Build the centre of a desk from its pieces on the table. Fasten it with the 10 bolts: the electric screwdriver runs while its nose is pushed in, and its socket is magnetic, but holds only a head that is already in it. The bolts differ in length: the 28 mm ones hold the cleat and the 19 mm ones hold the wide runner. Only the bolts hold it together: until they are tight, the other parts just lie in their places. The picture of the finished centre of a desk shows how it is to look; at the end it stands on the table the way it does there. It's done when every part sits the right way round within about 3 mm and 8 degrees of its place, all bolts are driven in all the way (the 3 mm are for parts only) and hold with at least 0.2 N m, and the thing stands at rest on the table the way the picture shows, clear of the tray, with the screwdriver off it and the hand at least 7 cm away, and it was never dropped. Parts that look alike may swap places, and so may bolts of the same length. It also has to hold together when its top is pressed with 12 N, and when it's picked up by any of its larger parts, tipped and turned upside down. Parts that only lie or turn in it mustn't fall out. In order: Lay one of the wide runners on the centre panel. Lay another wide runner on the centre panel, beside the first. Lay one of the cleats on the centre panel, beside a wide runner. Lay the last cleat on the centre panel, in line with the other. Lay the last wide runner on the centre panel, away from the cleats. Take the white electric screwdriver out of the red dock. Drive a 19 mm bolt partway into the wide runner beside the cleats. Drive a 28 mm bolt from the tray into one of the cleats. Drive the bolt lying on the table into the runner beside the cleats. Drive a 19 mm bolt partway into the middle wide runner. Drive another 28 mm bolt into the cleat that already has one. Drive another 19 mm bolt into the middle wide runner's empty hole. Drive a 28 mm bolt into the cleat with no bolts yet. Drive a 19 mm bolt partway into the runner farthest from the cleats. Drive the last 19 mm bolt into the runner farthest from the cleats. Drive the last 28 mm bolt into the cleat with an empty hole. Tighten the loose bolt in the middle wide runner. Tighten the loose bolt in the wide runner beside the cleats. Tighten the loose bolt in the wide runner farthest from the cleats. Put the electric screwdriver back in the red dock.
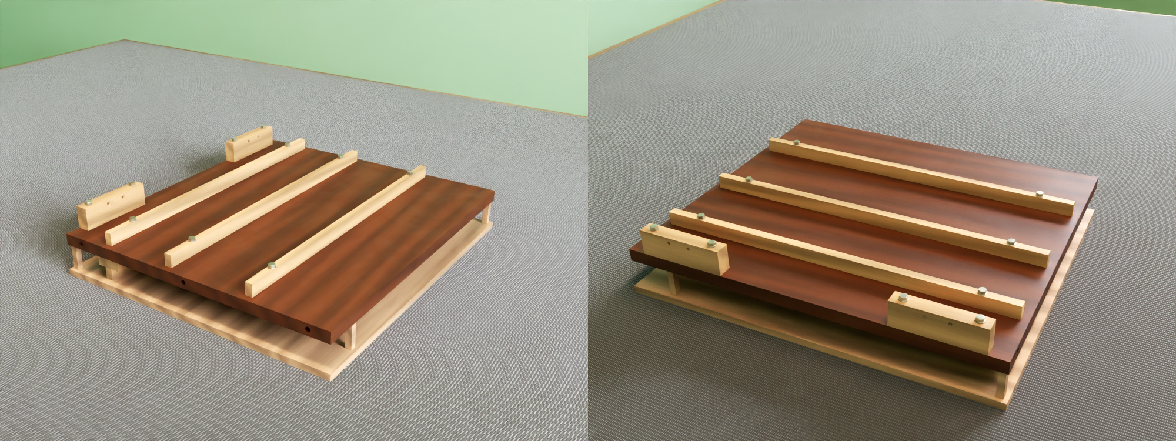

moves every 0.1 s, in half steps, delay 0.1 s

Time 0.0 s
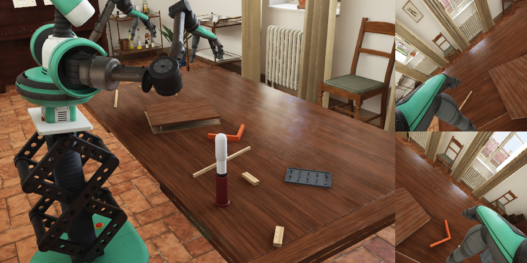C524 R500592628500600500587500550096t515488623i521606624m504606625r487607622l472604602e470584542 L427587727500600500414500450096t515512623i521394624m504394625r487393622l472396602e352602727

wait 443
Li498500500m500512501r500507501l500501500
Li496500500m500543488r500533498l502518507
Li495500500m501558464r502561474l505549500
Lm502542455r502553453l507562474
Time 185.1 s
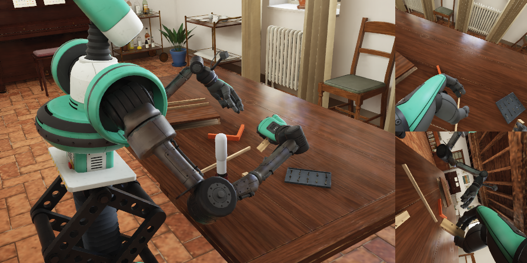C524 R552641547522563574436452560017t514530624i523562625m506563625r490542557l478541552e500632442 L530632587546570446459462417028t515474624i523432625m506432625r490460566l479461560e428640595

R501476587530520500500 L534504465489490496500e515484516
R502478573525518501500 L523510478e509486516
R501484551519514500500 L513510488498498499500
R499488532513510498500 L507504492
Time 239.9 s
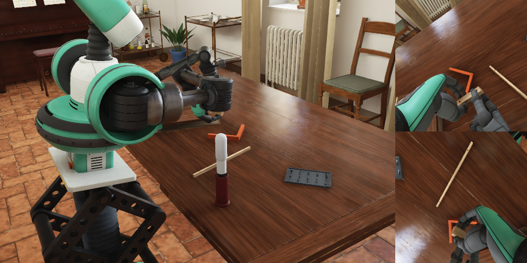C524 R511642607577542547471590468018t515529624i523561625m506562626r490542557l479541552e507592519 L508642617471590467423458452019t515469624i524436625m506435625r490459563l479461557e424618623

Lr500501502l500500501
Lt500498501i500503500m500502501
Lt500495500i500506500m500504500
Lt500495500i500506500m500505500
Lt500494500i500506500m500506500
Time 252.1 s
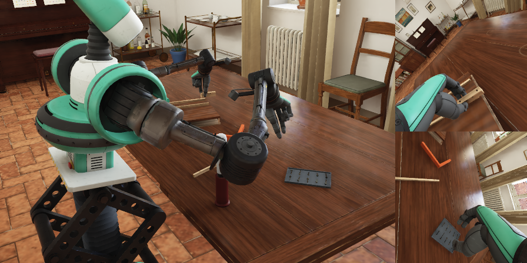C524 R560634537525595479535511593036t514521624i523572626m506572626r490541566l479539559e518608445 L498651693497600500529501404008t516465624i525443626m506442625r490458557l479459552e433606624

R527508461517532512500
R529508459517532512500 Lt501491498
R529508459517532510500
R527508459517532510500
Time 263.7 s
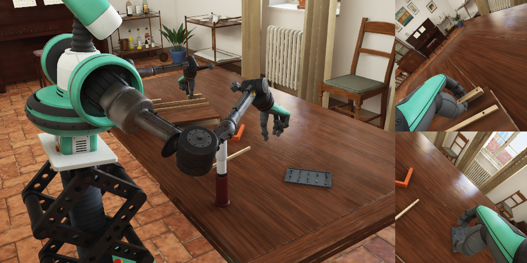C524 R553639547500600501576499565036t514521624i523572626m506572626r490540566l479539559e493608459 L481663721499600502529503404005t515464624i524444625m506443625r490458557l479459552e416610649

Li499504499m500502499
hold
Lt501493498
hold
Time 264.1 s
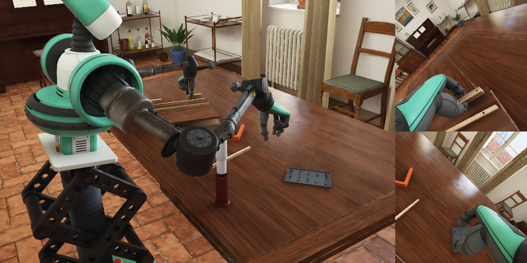C524 R553639547500600501576499565036t514521624i523572626m506572626r490540566l479539559e493608459 L481663721499600503529503404005t515464624i524445626m507443625r490458557l479459552e416609649

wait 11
L500500500
L500500500499498502500
L500502500
L500502500
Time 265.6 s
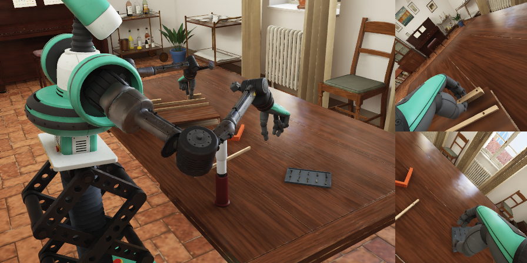C524 R553639547500600501576499565036t514521624i523572626m506572626r490540566l479539559e493608459 L481663721498600502530503405005t515464624i524445626m507443625r490458557l479459552e417609648

L499502502
L499502502
L500502500t500494499i499504499
hold
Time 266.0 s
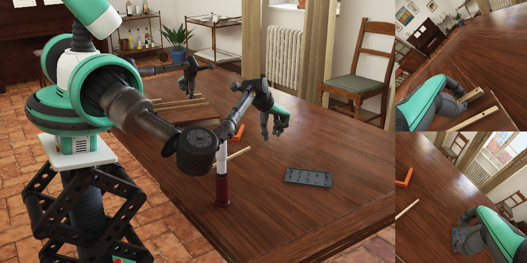C524 R553639547500600501576499565036t514521624i523572626m506572626r490540566l479539559e493608459 L481663721498600502530503405003t515462624i524446625m507444624r490458557l479459552e418609648

L503502499
L501502498
L499502497t501494498m500503500
L497500501i499505498
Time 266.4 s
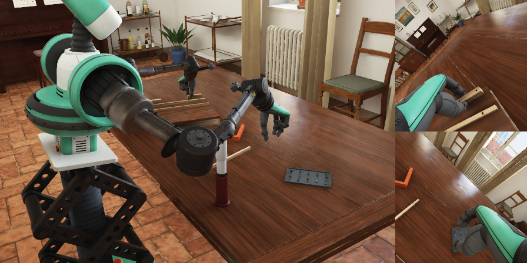C524 R553639547500600501576499565036t514521624i523572626m506572626r490540566l479539559e493608459 L481663721498600502530503405002t515462624i524446626m507444624r490458557l479459552e418609648

hold
Li499504499
hold
hold
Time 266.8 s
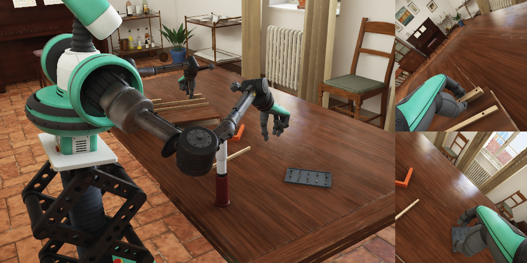C524 R553639547500600501576499565036t514521624i523572626m506572626r490540566l479539559e493608459 L481663721498600502530503405002t515462624i524446626m507445625r490458557l479459552e418609648

hold
Le509514486
hold
Lm499502498
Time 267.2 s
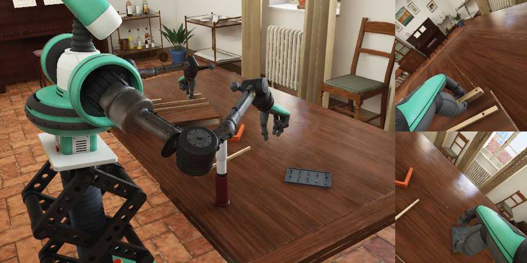C524 R553639547500600501576499565036t514521624i523572626m506572626r490540566l479539559e493608459 L481663721498600502529502404002t515462624i524446626m507445625r490458557l479459552e418610647

L500500500
hold
hold
hold
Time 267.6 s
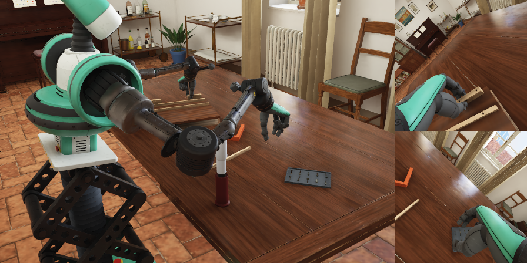C524 R553639547500600501576499565036t514521624i523572626m506572626r490540566l479539559e493608459 L481663721498600502530503405002t515462624i524446626m506445624r490458557l479459552e419610646

hold
Lt500494498
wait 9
Lt500496499i499503499m500501500
Lt500499500i500501500
Lt500501500i500499500m500499500
Lt500501500i500499500
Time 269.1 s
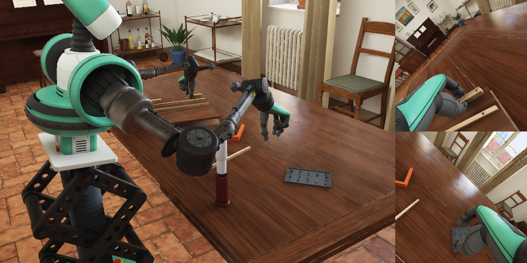C524 R553639547500600501576499565036t514521624i523572626m506572626r490540566l479539559e493608459 L481663721498600502530503405003t515463624i524446626m506444625r490458557l479459552e419610646

Lt500502500i500498500m500498500
Lt500502500i500497500m500497500
Lt500506500i500493500m500494500r500500501l500500501
Lt500510500i500488500m500489501r500501505l500501504
Lt500509500m500492501r500502506l500502505
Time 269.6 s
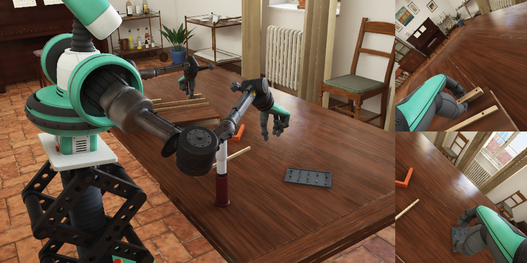C524 R553639547500600501576499565036t514521624i523572626m506572626r490540566l479539559e493608459 L481664721498600502530503405010t515466624i524442626m506440624r490458557l479459552e419610646

Lt500505500r500501505l500501505
Lm500499500r500501504l500501504
Lm500499500
L500498500
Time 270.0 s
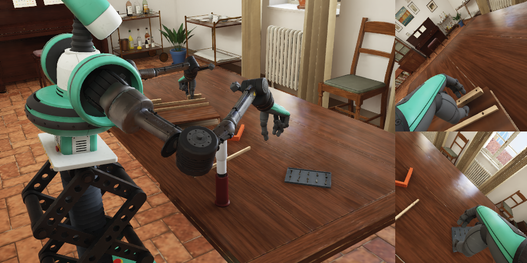C524 R553639547500600501576499565036t514521624i523572626m506572626r490540566l479539559e493608459 L481664721498600502530503404028t515474624i524432626m506432625r490460565l479461559e419610646

L500492500
L500482500
L500470500r500500501
L501464498
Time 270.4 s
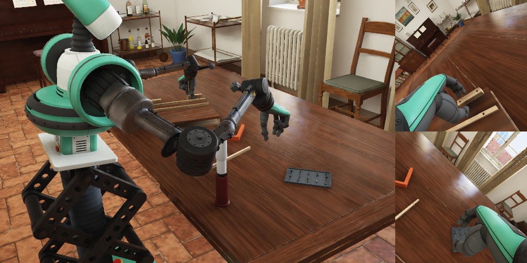C524 R553639547500600501576499565036t514521624i523572626m506572626r490540566l479539559e493608459 L481662721498600502530503405028t515475624i524432626m506432625r490460565l479461559e419610647

L501468498
L500476500
hold
L499496502
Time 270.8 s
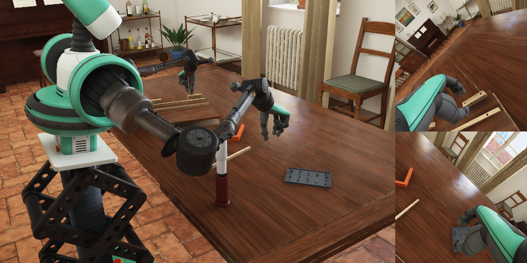C524 R553639547500600501576499565036t514521624i523572626m506572626r490540566l479539559e493608459 L481656721498600502529503404028t515475624i524432626m506432625r490460566l479461559e418609648

hold
hold
hold
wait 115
L501498492500504500500
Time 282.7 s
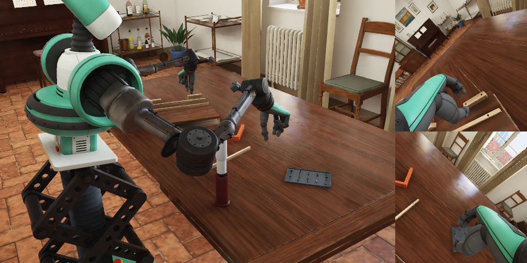C524 R553639547500600501576499565036t514521624i523572626m506572626r490540566l479539559e493608459 L481655721498600502530503404028t515475624i524432626m506432625r490460566l479461559e418609648

L502500484500508500500i500501499
L504500470500516500500
L506502453500524500500
L510500438498532499500t500499500m500501500
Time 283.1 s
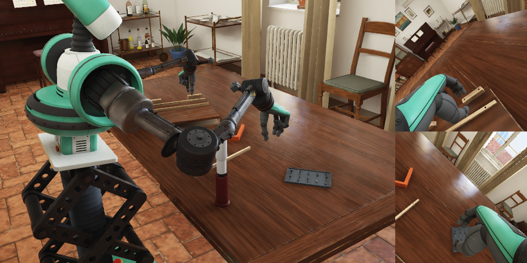C524 R553639547500600501576499565036t514521624i523572626m506572626r490540566l479539559e493608459 L482655717498600503521503402028t515475624i524433625m506432625r490460566l479461559e414613648

L512498430498536499500
L512496426498536499500t501495499i500501500m500502499r500500499e454528505
L512500424498538499500t501490497i499504499m500505498r500500497l500499498
L510500425497538501500t502484495i499507498m500508497l501500497
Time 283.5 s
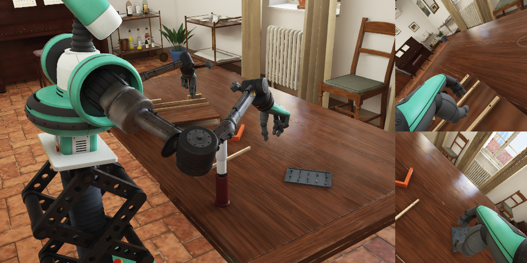C524 R553639547500600501576500565036t514521624i523572626m506572626r490540566l479539559e493608459 L484655702499600503496503400023t515471624i524433625m506433625r490460566l479461559e404620649

L510498425497538501500r500500497l501500497
L512498424498538499500t501491498i499505499m500505499r500500497l501500498
L512498424498538499500t498513504i501496502m500495503r500500503l499500503
L512496424498538499500r500499504l499500503
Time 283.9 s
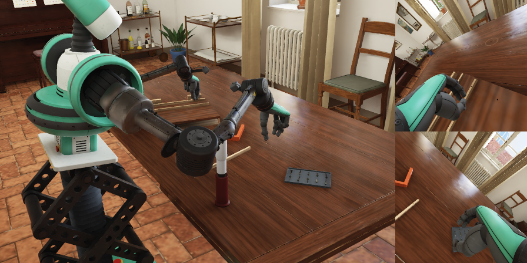C524 R553639547500600501576499565036t514521624i523572626m506572626r490540566l479539559e493608459 L487655686500600502468502405002t517457620i523440623m506441622r490460562l480461556e396625649

L512496426498538499500t499512504
L512498426498538499500r500500501l500500501e482502502
L512498424498538499500
L514500426497536501500
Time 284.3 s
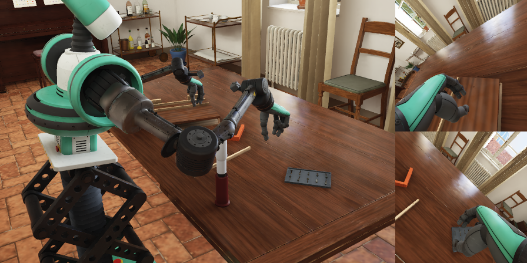C524 R553639547500600501576499565036t514521624i523572626m506572626r490540566l479539559e493608459 L489654670501600502443502418022t515472625i524435625m506435625r490460566l479461559e392626648

L515502429499536502500
L517504428500538500500
L520508426498538499500
L520508426498538499500
